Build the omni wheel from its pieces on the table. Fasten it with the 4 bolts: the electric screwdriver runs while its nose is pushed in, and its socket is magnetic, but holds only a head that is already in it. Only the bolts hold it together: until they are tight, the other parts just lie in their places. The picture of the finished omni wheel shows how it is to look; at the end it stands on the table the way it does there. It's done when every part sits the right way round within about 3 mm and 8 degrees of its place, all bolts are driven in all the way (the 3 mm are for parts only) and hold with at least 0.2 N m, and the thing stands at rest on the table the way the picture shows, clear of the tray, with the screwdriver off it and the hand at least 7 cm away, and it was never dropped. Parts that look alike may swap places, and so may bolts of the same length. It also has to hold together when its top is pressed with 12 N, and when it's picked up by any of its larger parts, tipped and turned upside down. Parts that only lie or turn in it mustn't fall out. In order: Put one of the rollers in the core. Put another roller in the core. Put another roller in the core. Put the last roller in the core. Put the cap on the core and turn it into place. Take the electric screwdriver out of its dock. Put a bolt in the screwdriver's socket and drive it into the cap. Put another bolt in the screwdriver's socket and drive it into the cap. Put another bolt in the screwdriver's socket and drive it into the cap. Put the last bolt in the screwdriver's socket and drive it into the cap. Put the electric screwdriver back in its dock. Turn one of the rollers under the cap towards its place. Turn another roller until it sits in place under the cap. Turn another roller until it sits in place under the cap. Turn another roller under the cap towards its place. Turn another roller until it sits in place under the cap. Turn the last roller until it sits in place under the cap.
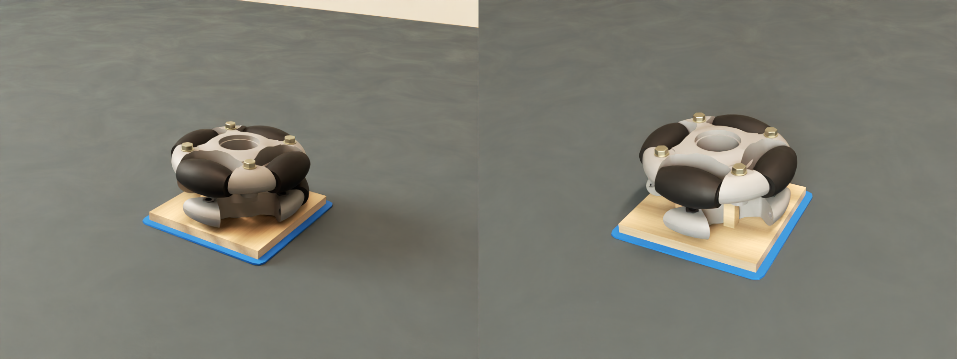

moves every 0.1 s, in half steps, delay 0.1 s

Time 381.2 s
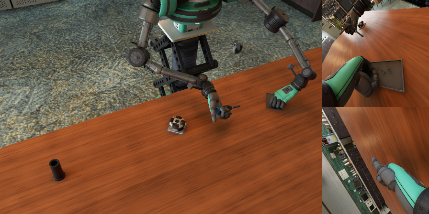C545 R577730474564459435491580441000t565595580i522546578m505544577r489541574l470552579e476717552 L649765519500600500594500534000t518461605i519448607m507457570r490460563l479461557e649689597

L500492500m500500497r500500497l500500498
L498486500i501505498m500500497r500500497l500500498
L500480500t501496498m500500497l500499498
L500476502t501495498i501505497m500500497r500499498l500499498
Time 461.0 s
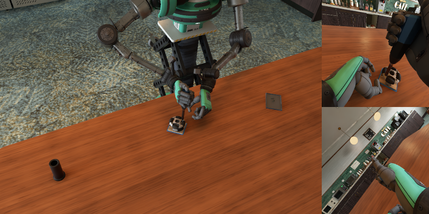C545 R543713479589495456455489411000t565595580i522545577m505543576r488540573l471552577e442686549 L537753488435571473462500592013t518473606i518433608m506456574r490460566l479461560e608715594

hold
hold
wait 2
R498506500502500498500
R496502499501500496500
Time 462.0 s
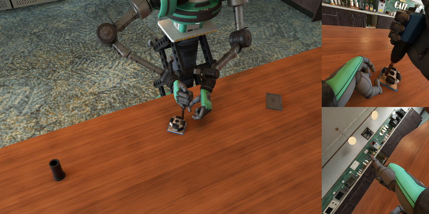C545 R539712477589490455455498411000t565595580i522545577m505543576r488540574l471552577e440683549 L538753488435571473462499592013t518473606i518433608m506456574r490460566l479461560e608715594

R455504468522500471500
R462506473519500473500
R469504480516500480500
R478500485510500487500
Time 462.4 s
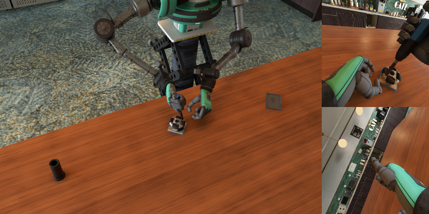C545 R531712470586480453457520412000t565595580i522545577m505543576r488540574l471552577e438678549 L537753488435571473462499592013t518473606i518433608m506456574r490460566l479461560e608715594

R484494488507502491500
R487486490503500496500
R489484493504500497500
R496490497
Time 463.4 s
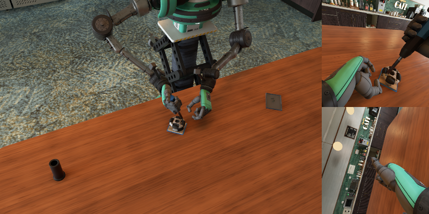C545 R527710467584477452458527414000t565595580i522545577m505543576r488540573l471552577e437675549 L537753488435571473462499592013t518473606i518433608m506456574r490460566l479461560e608715594

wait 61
R500492500 L504494503500500498500
R502474502 L515484508501500494500
R512464502504500497500 L534476514505502489500e538488497
R529470502509500489500 L555470519508504481500
R546488500514500482500 L572470523509506475500
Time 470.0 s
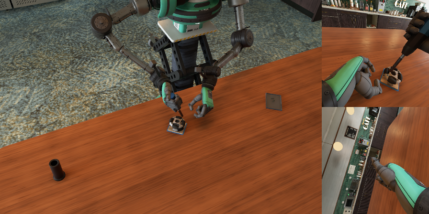C545 R529705468584476451458530414000t565595580i522545577m505543576r488540573l471552577e437674548 L542749490439575475462500593013t518473606i518433608m506456574r490460566l479461560e615713594

R559508500519500477500 L582476526510510470500
R564522500521500475500 L588484527510512468500e569468501
R567530501521500475500 L588488527510512468500
R567528501521500475500e547564492 L588488529510512468500
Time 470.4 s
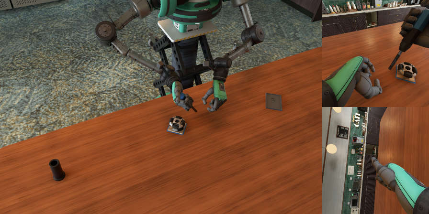C545 R541707467579468448465548419000t565595580i522545577m505543576r488540573l471552577e444689547 L560745496455588484468501595013t518473606i518433608m506456574r490460566l479461560e629708595

R565528504521500477500 L590486529510512468500
R563528504521500477500 L591486530510512470500
R563530504523500475500 L591490530510514470500e557462517
R565528502523500475500 L589496533507522473500
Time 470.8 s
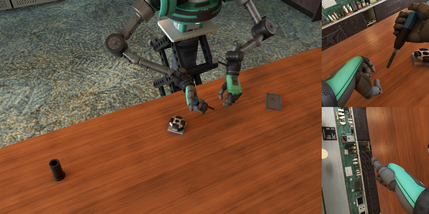C545 R555714468572462442476564427000t565595580i522545577m505543576r488540573l471552577e455701546 L580743502475596493477501597013t518473606i518433608m506456574r490460566l479461560e641701598

R565528502523500475500 L591500530504534481500
R561532504519500477500 L591504530501542490500
R554538509516500484500 L592504528497544492500
R546542514511500491500e545528506 L593508530497546492500
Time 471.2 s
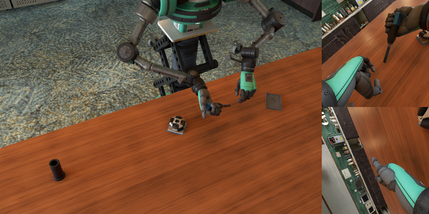C545 R568721468565459436488577438000t565595580i522545577m505543576r488540573l471552577e468711547 L599744509486599499502501600013t518473606i518433608m506456574r490460566l479461560e653693609

R539540521505500495500 L589508531497546494500
R533534524 L586508529497546494500
R527524525 L589508531499546492500
R520512517 L591508530499546492500
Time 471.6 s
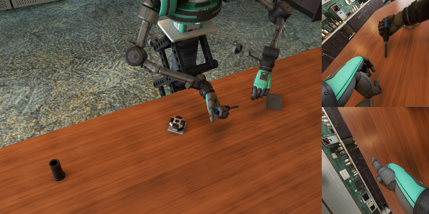C545 R576729472564458435491579440000t565595580i522545577m505543576r488540573l471552577e475715550 L618746516492600501535502594013t518473606i518433608m506456574r490460566l479461560e660685617

R511504511 L590508529497546494500
R504500503502500500500 L588508529497546494500
L585508529497546492500
R500498500502500500500 L572512527499540492500
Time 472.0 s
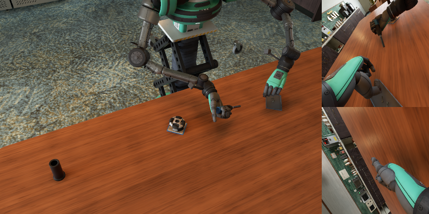C545 R578730474564459435491580440000t565595580i522545577m505543576r488540573l471552577e476716550 L638747522497600500564502577013t518473606i518433608m506456574r490460566l479461560e662684621

L549520518499526496500
L525522509500512498500
L508514503
hold
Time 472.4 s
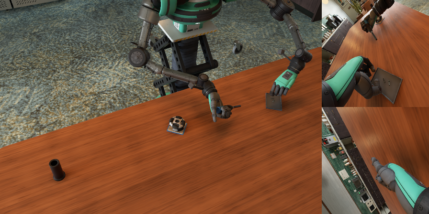C545 R578730474564459435491580441000t565595580i522545577m505543576r488540573l471552577e476716550 L647751525499600500575501566013t518473606i518433608m506456574r490460566l479461560e661685620

hold
hold
hold
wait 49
L502510502500504500500
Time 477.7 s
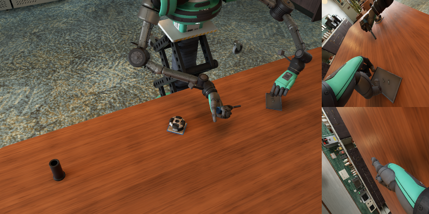C545 R578730474564459435491580441000t565595580i522545577m505543576r488540573l471552577e476716550 L647752525500600500575500566013t518473606i518433608m506456574r490460566l479461560e661685620

L503528504500512500500e494504487
L503538504500512500500
L504538499500508498500
L502534500
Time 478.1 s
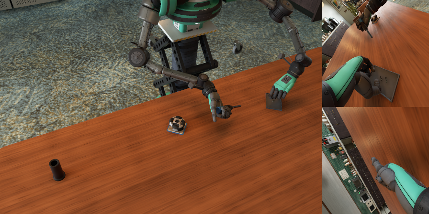C545 R578730474564459435491580441000t565595580i522545577m505543576r488540573l471552577e476716550 L647759525500600500580500560013t518473606i518433608m506456574r490460566l479461560e659687617

L502528502500500500500
L500522502
L500520500
L502516500
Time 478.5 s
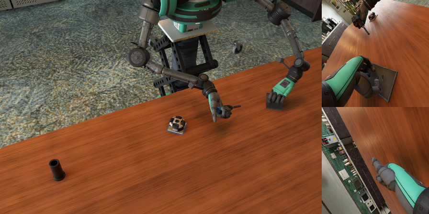C545 R578730474564459435491580441000t565595580i522545577m505543576r488540573l471552577e476716550 L648764525500600500580500560013t518473606i518433608m506456574r490460566l479461560e658689615

hold
L500502500
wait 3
Lt500496500i500505500
L500500502t500495500
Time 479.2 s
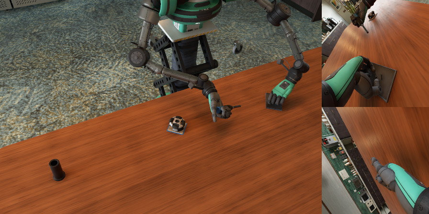C545 R578730474564459435491580441000t565595580i522545577m505543576r488540573l471552577e476716550 L648765525500600500580500560013t518473606i518434608m506456574r490460566l479461560e657690615

L500502502i501505500
Li501505500
Lt500498500
hold
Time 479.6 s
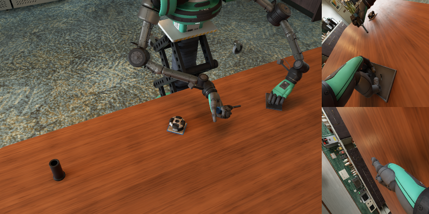C545 R578730474564459435491580441000t565595580i522545577m505543576r488540573l471552577e476716550 L648765525500600500580500560005t518468606i518440608m506456574r490460566l479461560e657690615

Lt500501499i500501499
Lt500499498i500503498m500500497r500499498l500500498
Lr500500497l500500497
Lt500497499i500504499m500500497
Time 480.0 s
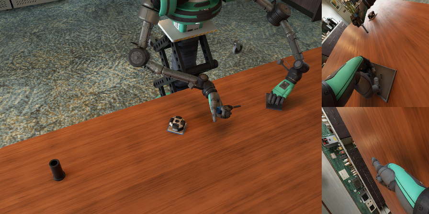C545 R578730474564459435491580441000t565595580i522545577m505543576r488540573l471552577e476716550 L648766526500600500580500560005t518468605i518441607m506456573r490460565l479461559e657690615

Lm500500497r500500497l501500497
Lm500500497r500500497
Lm500500497l501499498
Li501504498m500500497r500500497l500499498
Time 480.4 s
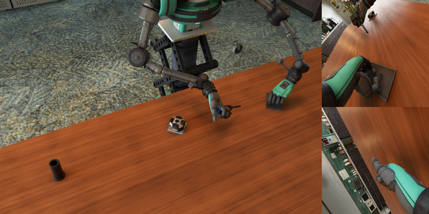C545 R578730474564459435491580441000t565595580i522545577m505543576r488540573l471552577e476716550 L648765526500600500580500560004t518467605i518440608m506456569r490460561l479461555e657690615

L500500500m500500497
L500494500m500500497r500499498l500499498
L500486500m500499498
L500482498500496500500r500499499l500499499
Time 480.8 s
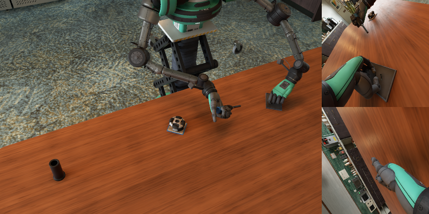C545 R578730474564459435491580441000t565595580i522545577m505543576r488540573l471552577e476716550 L648765526500600500580500560003t518467605i518440608m506456565r490459559l479460553e658689615

L500484498500488500500r500499499
L500490498500472500500
L500496500500456500500r500499499
L500500500500446500500
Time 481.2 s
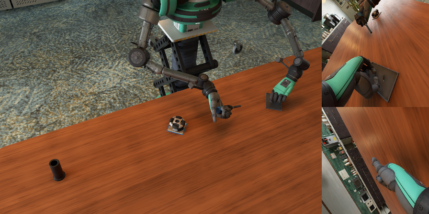C545 R578730474564459435491580441000t565595580i522545577m505543576r488540573l471552577e476716550 L648762525500600500570500571004t518467605i518440608m506455565r490458558l479459552e660688620

L500498498500444500500i501505497
L498498498500444500500e513482524
L498498498500444500500
L498498498498444500500
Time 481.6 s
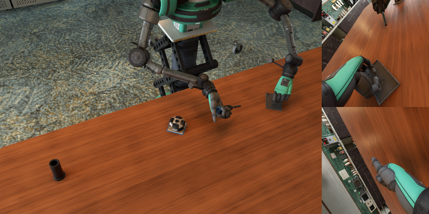C545 R578730474564459435491580441000t565595580i522545577m505543576r488540573l471552577e476716550 L648762525500600501536499593004t518467605i519440608m506455565r490458557l479459552e662685625

L498498498498444500500
L498498498500444500500
L499498496500444500500
L499500496500444500500t500498499i500504498
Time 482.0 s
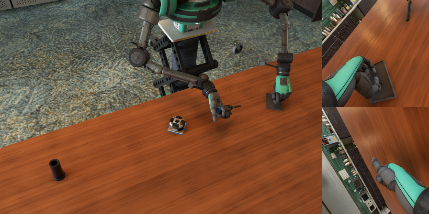C545 R578730474564459435491580440000t565595580i522545577m505543576r488540573l471552577e476716550 L648762524500600501496499600002t518466605i519443606m506455565r490458557l479459552e661687628

L502500498500444498500t500498500i500501501
L500498500500504500500t500499502i499496503m500501509r500502508l501502506
hold
Lt500500501i499497501
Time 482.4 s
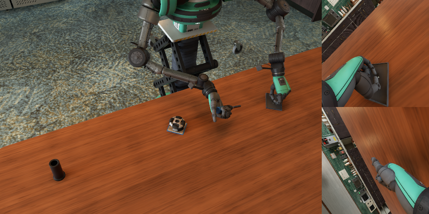C545 R578730474564459435491580441000t565595580i522545577m505543576r488540573l471552577e476716550 L648762524499600501481499598000t518465606i519443607m506456569r490460561l479460555e661688628

Ll500500503
Lm500500501r500500501
Lm500500501
hold
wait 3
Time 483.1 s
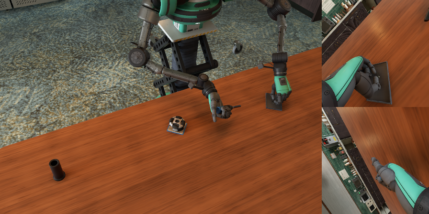C545 R578730474564459435491580441000t565595580i522545577m505543576r488540573l471552577e476716550 L648762524499600501483499599001t518465606i518441608m506457574r490460566l479461560e661688628

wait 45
L501500508500498500500t500503500i500497500
L503502522500490498500
L504504534500484498500
L503508536500482500500
L504510528500486500500
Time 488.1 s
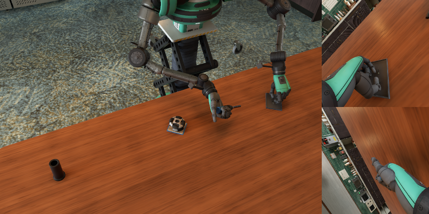C545 R578730474564459435491580441000t565595580i522545577m505543576r488540573l471552577e476716550 L648763529500600500475500597005t518467606i518438608m506456574r490460566l479461560e661688632

L502514516
L499514506
L498510500
hold
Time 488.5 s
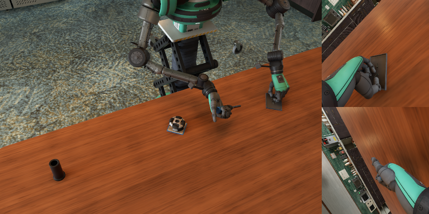C545 R578730474564459435491580441000t565595580i522545577m505543576r488540573l471552577e476716550 L649765531500600500471500596005t518467606i518438608m506456574r490460566l479461560e661689634

hold
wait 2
Lt500496500i500503500
Lt500495500i500504500
hold
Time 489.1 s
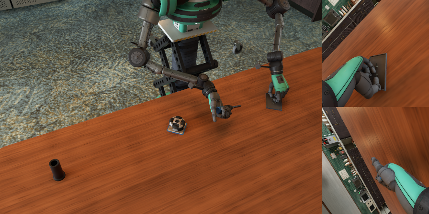C545 R578730474564459435491580441000t565595580i522545577m505543576r488540573l471552577e476716550 L649766531500600500471500596001t518465606i518440607m506456574r490460566l479461560e661689634

Li500504500
Li501504501
hold
Lt500498500i501504501
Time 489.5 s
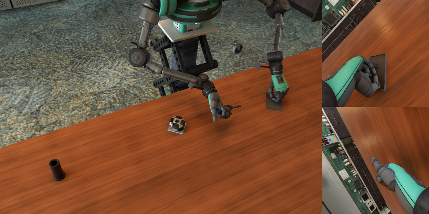C545 R578730474564459435491580441000t565595580i522545577m505543576r488540573l471552577e476716550 L649765531500600500471500596000t518462606i519445608m506456574r490460566l479461560e661689634

Li500504500
Lt500497500
Lt500496500
Lt500499499i500501499
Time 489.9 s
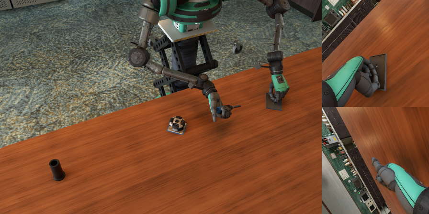C545 R578730474564459435491580441000t565595580i522545577m505543576r488540573l471552577e476716550 L649765531500600500471500596000t518461607i519447608m506456574r490460566l479461560e661689634

Lt501497497i501504498m500500498r500499498l500500498
Lt501495496i501506496m500500497r500500497
L500502502m500500497l500500497
Li501505497m500500497r500500497
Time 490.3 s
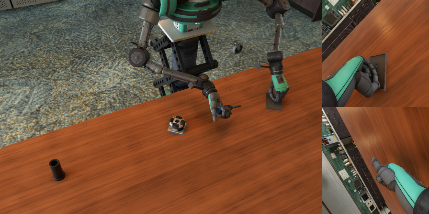C545 R578730474564459435491580441000t565595580i522545577m505543576r488540573l471552577e476716550 L649765531500600500471500596000t518461605i519448607m506456571r490460563l479461558e661689634

Lt500497499i501504499m500500497r500500497l500500498
Li501503499m500500497l500500498
L500498502i500503499m500500497r500499498l500500498
L500494500l500499498
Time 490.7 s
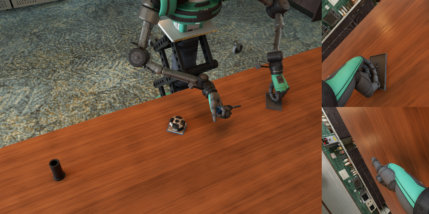C545 R578730474564459435491580441000t565595580i522545577m505543576r488540573l471552577e476716550 L649765532500600501471499596000t518461606i520448607m506456568r491460560l479461555e661689634

L500490500
L500484500i501504498
L500478500t500496498r499499499
L502476500t500495498i501505497m500499499r499499498l500499499
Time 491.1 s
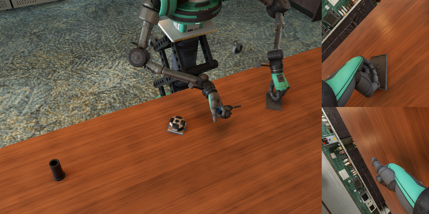C545 R578730474564459435491580441000t565595580i522545577m505543576r488540573l471552577e476716550 L649763532500600501471499596000t518461606i519448608m506456567r490459559l479460554e661688634

Li501506497m500499498
Lt500494497i501506496m500500497r500499498l500499498
Lm500500497r500499498
hold
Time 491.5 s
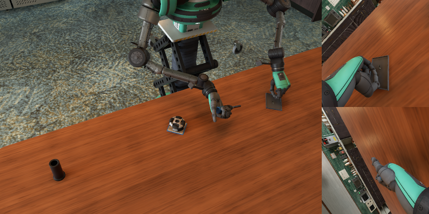C545 R578730474564459435491580441000t565595580i522545577m505543576r488540573l471552577e476716550 L649761531500600501471499596000t518460606i519448608m506456564r490457557l478459552e662687634

hold
L498498502l500500499
L487496496498496502500t501492496i502508495
L472496488499492504500t501491495i502509494
L449494476495488511500
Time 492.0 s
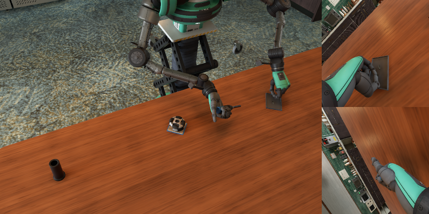C545 R578730474564459435491580441000t565595580i522545577m505543576r488540573l471552577e476716550 L646760530498600500468500595000t518460606i519448608m506455563r490457556l478458551e661688633

L425494465492482517500e482530468
L410496457487478526500
L405498456482476533500
L408502460479476539500
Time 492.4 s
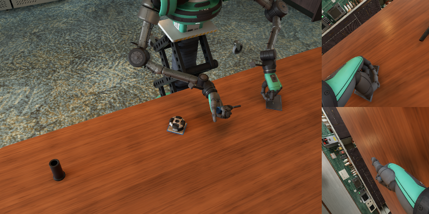C545 R578730474564459435491580441000t565595580i522545577m505543576r488540573l471552577e476716550 L631760523484598492456500590000t518460606i519449608m506455563r490457556l478458551e656696628

L408502460475476542500r500500499
L412502463477478537500e459548491
L421498466482482531500
L438494470488490520500
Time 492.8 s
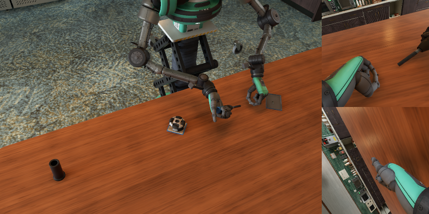C545 R578730474564459435491580441000t565595580i522545577m505543576r488540573l471552577e476716550 L611760513461588472442500581000t518460606i519449608m506455563r490457556l478458551e647706625

L456490475493496509500i502508494
L476490483t500494497i501506495
L489494493t500497499i501503497m500500501r500500502l501500502
Lm500500503r500501503l501501503
